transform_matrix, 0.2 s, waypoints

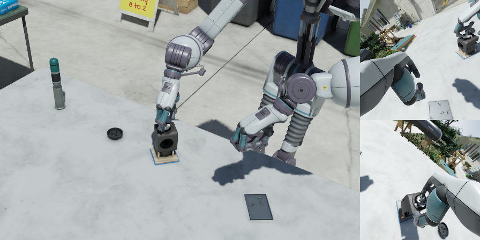R 658 -62 146, 0 0 -100, 90 43 0, 40, tips 22 17 145, 22 100 146, 8 54 92. L 621 298 246, 0 0 -100, -94 34 0, 8, tips 24 -38 133, 26 -78 135, 9 -55 93. Base. Camera 1482 913 1112, -54 -59 -60, -76 64 5
right matrix: -0.430 0.903 0.003 0.658 0.903 0.430 0.000 -0.062 -0.002 0.003 -1.000 0.146; gripper: 0.040; thumb: 0.022 0.017 0.145; index: 0.022 0.100 0.146; middle: 0.008 0.054 0.092
left matrix: -0.341 -0.940 0.001 0.621 -0.940 0.341 0.001 0.298 -0.001 -0.001 -1.000 0.246; gripper: 0.008; thumb: 0.024 -0.038 0.133; index: 0.026 -0.078 0.135; middle: 0.009 -0.055 0.093
base: 0.000 0.000 0.000

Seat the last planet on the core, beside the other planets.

right matrix: -0.429 0.903 0.003 0.656 0.903 0.429 -0.001 -0.064 -0.002 0.002 -1.000 0.146; thumb: 0.023 0.017 0.145
left matrix: -0.341 -0.940 0.002 0.621 -0.940 0.341 0.001 0.298 -0.002 -0.001 -1.000 0.245; index: 0.026 -0.079 0.135; middle: 0.009 -0.054 0.093
